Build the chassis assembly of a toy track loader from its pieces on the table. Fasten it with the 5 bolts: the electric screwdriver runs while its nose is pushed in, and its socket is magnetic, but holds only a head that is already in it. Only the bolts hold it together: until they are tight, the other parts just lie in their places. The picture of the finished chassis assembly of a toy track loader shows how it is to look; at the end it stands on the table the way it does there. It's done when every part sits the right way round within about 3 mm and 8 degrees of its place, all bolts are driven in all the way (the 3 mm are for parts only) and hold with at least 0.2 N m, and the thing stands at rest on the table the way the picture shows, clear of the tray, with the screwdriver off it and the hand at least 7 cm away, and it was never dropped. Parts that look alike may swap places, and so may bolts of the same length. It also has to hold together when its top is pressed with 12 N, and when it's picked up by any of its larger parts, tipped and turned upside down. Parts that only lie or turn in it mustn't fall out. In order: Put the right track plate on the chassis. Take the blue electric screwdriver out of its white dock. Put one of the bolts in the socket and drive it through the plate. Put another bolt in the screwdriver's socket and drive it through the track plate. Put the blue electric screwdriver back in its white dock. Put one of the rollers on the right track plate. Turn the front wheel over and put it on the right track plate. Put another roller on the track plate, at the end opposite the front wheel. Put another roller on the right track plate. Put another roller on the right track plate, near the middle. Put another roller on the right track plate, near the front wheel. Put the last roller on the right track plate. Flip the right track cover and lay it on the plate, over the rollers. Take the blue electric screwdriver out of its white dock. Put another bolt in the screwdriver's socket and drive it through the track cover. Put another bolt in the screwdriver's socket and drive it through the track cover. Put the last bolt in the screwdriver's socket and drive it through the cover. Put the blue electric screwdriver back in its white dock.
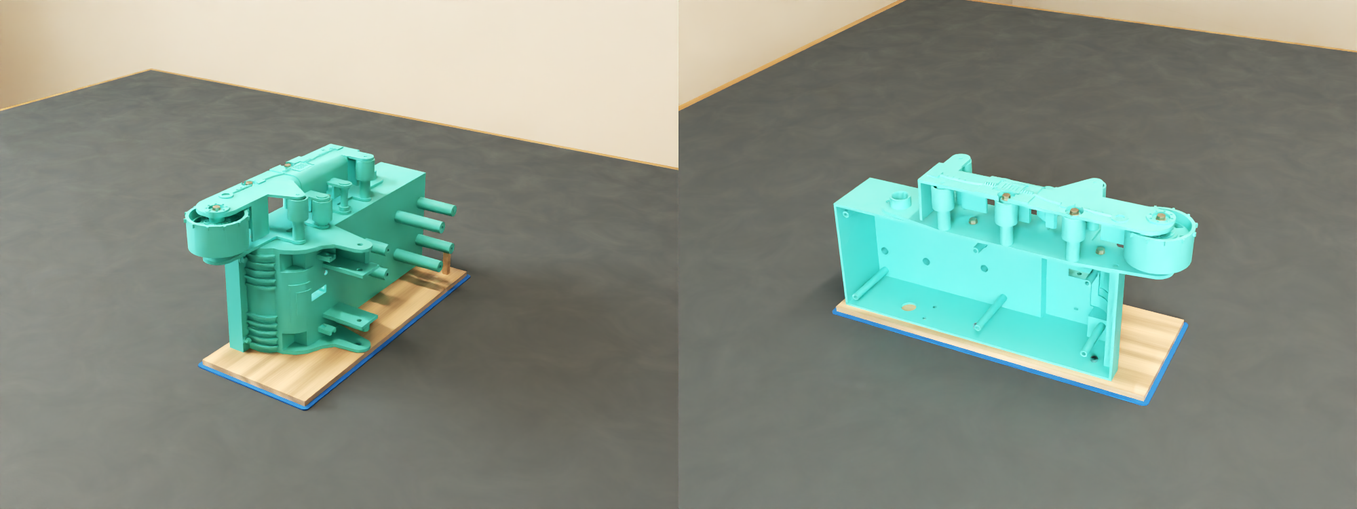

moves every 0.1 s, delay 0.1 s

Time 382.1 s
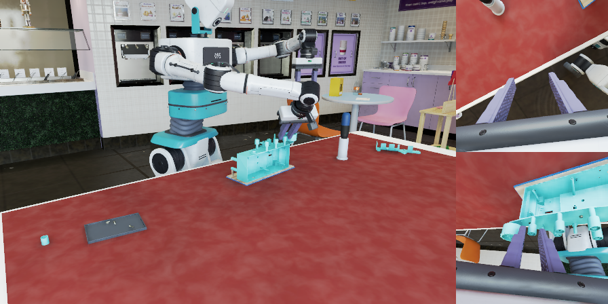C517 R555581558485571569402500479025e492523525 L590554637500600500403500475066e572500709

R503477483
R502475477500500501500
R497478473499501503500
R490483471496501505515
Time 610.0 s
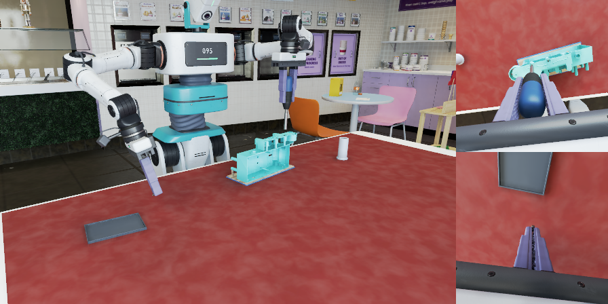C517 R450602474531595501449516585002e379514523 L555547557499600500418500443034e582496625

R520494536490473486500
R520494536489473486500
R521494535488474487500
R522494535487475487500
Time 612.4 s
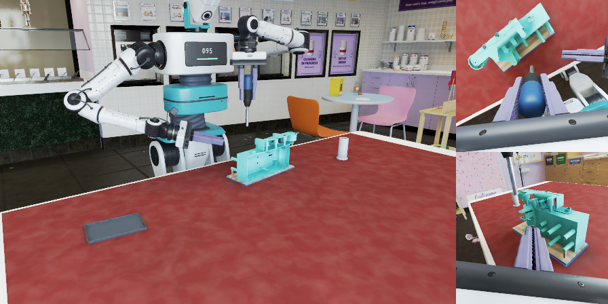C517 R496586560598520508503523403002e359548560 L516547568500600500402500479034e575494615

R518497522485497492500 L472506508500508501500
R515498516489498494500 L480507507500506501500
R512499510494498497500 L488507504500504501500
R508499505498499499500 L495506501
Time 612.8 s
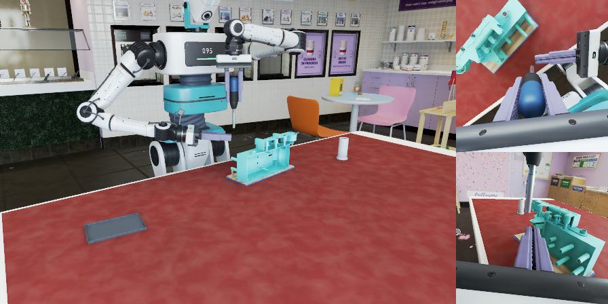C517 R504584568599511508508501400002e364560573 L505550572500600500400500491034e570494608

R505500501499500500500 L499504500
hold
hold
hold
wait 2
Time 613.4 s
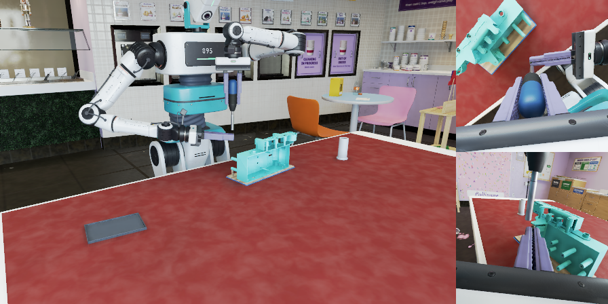C517 R506584569599510508509500400002e366562572 L504551572499600500400499491034e570495608

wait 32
L500500498
L501500495
L502501494
L501502494500500499500
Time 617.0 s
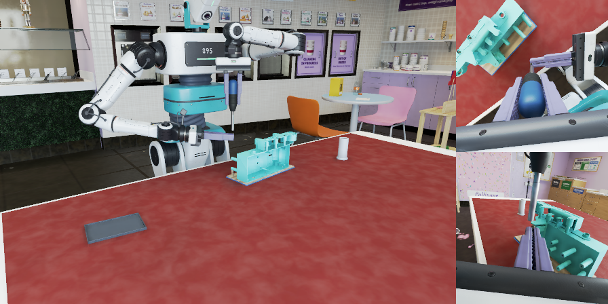C517 R506584569599510508509500400002e366562572 L505552570499600500400499491034e570496607

L500502495
L500502498
R500499500 L500502500
L500503501
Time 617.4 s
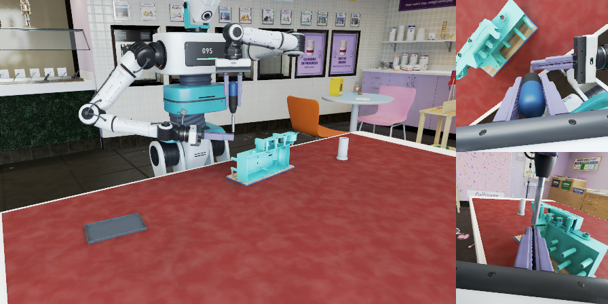C517 R506584569599510508509500400002e366562572 L505553569500600501400500491034e569496607

L500503501
L501502500
L501502500
L501503500
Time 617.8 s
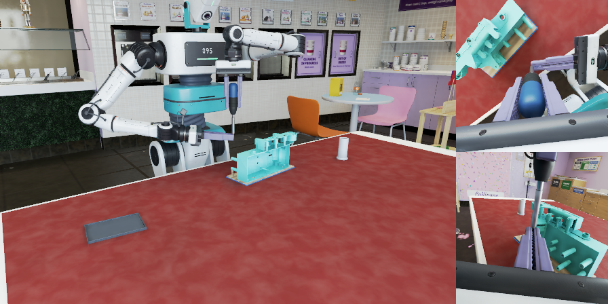C517 R506584569599511508508500400002e366562572 L505554569500600500400500491034e569497607

L500504500
L500505500
L500505500
L500506501
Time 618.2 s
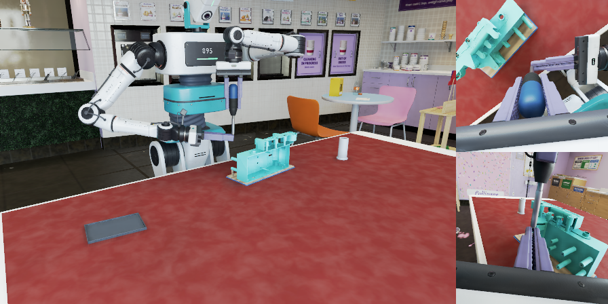C517 R505585569599511508508500400002e366561571 L505556569500600501400500491034e569498607

L500505500500500500500
hold
hold
L499501501
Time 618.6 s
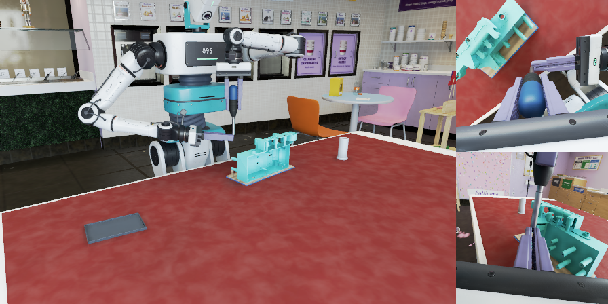C517 R505585569599511508508500400003e365561571 L505556569500600501400500491034e569498607

L499500500
L499499499
L499499499
L499498500
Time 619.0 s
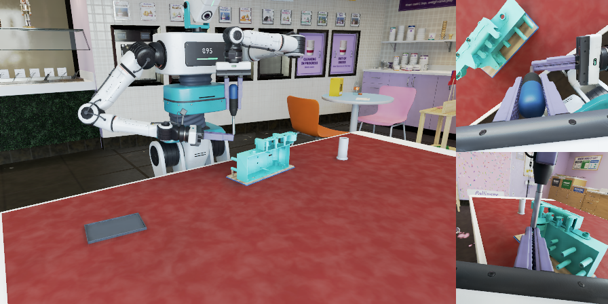C517 R505584569599511508508500400002e365561571 L505555569500600501400501491034e569497607

hold
L499500500
hold
R500500500500500499506
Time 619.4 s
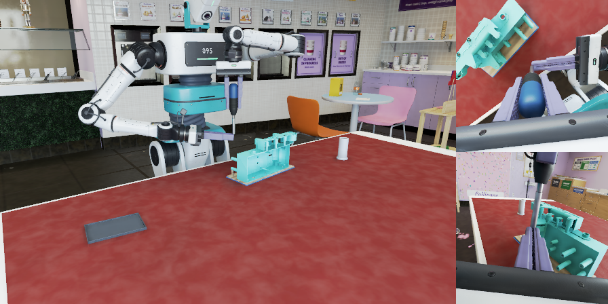C517 R506584569599511508508500400001e366561572 L505555569500600501400501491034e569497607

hold
R500500501500500500500
hold
hold
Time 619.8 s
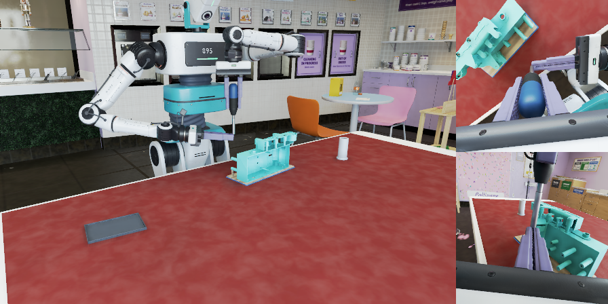C517 R505584569599510508508500400001e366562573 L505555569500600501400500491034e569497606

hold
hold
R501499500
hold
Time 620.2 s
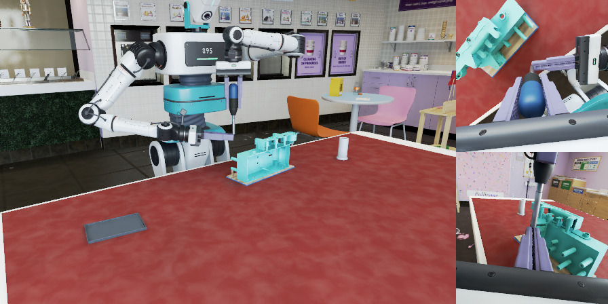C517 R505584569599510508508500400001e365562572 L505555569500600501400500491034e569497606

hold
hold
hold
hold
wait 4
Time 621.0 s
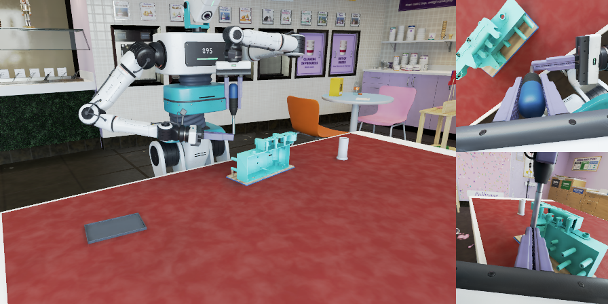C517 R505584569599510508508500400001e366562572 L505555569500600501400501491034e569497606

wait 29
R500500500500500500514
R500500500500500500510
hold
hold
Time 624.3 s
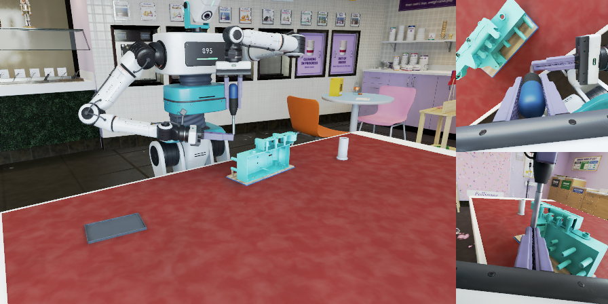C517 R505584569599511508508500400002e365562572 L505555569500600501400500491034e569497606

hold
hold
L500499500
R498499500
R495499500 L500498500
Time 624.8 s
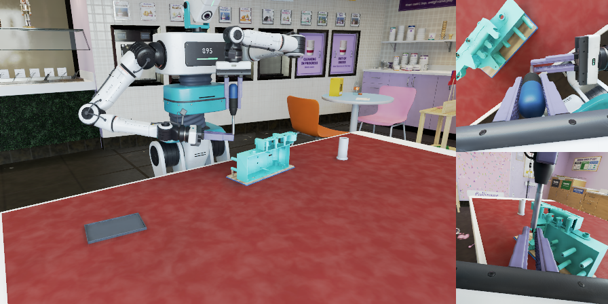C517 R505584569599511508508500400012e366562572 L505555569500600501400500491034e569497607

R492499498499499500500 L500497500
R491499496499498501500 L501496501
R494498489499496504500 L503495501
R498498482498494506500 L507493500
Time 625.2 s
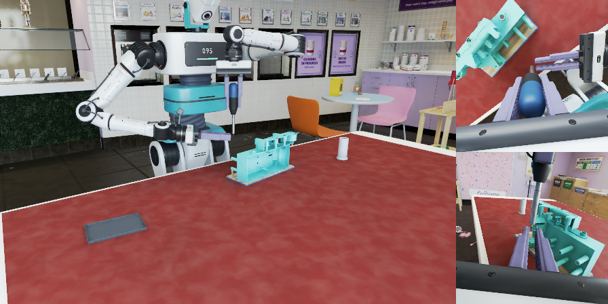C517 R502584568599512511511499401012e363560572 L505554569500600501400500491034e569497607

R504498474497491508500e509479449 L516492499
R509499468497489510500 L524491500
R514499463496487511500e526484452 L534491500
R516500459496486513497 L543491499
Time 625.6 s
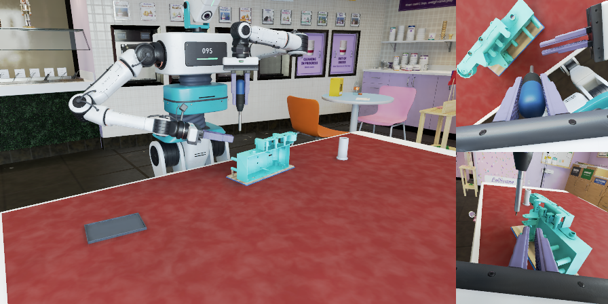C517 R505583555594525524526497403012e367551550 L514551569499600501400500491034e573496611

R517501458496485514500 L549492499
R517501458495485513500 L552494501e519496531
R516501465496487511500 L553496502e517490533
R514502473496490509497 L552495501500500499500
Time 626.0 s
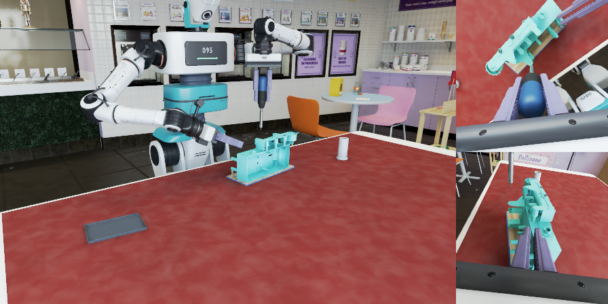C517 R513583537579544542547498412007e385548534 L536548569499600501400499491034e582496624

R511504481497492507500 L548496501
R508505487498495505500 L543497500
R506505494499497503500 L535499500
R503504498 L526501500
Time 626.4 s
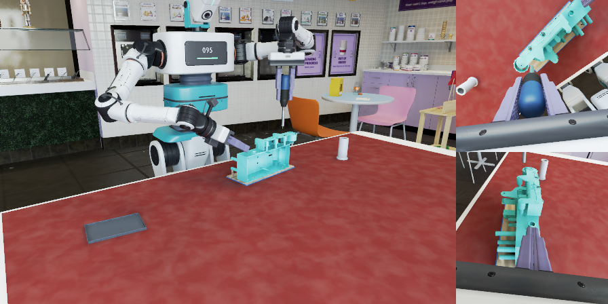C517 R517585529570553549557500418000e401546528 L556547570500600501400500491034e587495635

L515502499
R500501500 L507503499
hold
hold
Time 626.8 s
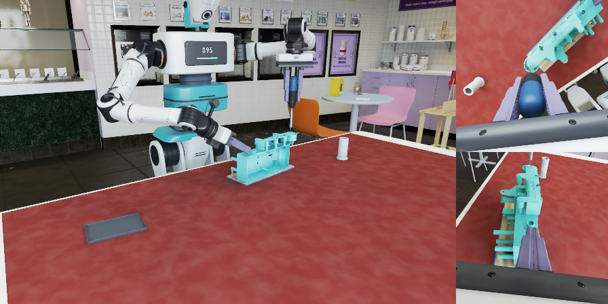C517 R518586529569553549558500418000e403546527 L562549570500600501400500491034e588496638

L500499500
hold
hold
hold
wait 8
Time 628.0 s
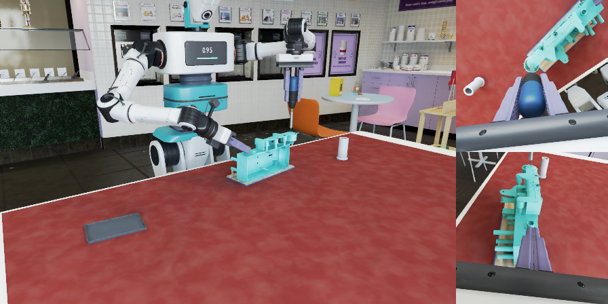C517 R518586529569553549557500418000e403546527 L562549570500600501400500491034e588496638

hold
hold
hold
hold
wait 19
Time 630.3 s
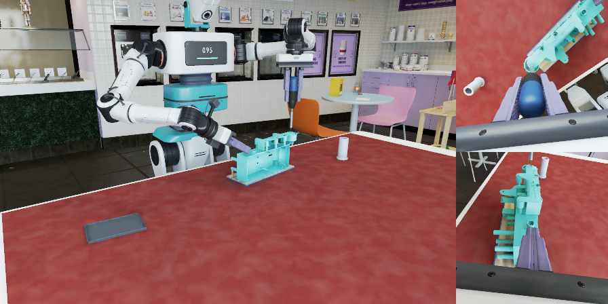C517 R518586529569553549557500418000e403546527 L562549570500600501400500491034e588496638

hold
hold
hold
hold
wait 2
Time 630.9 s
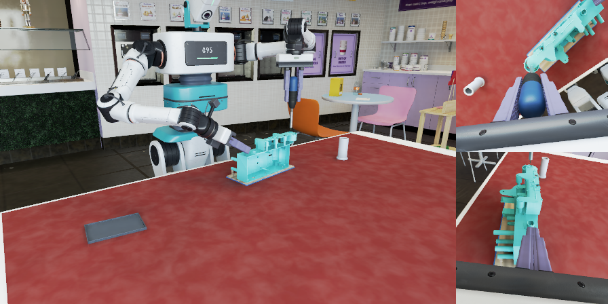C517 R518586529569553549557500418000e403546527 L562549570500600501400500491034e588496638

hold
hold
hold
hold
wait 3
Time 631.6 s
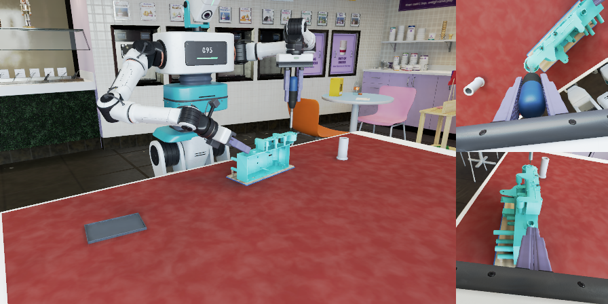C517 R518586529569553549557500418000e403546527 L562549570500600501400500491034e588496638

hold
hold
hold
hold
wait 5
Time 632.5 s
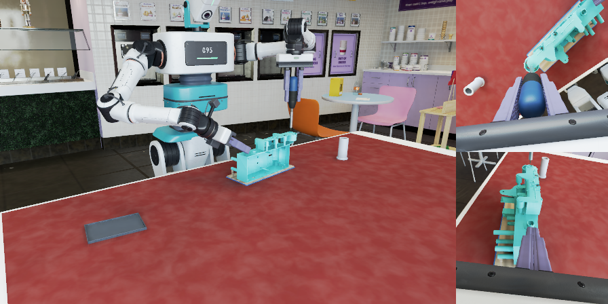C517 R518586529569553549557500418000e403546527 L562549570500600501400500491034e588496638

hold
hold
hold
hold
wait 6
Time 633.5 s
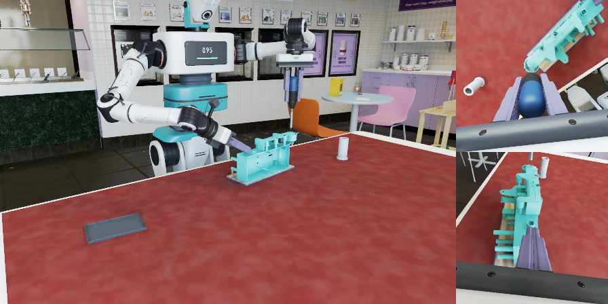C517 R518586529569553549557500418000e403546527 L562549570500600501400500491034e588496638

hold
hold
hold
hold
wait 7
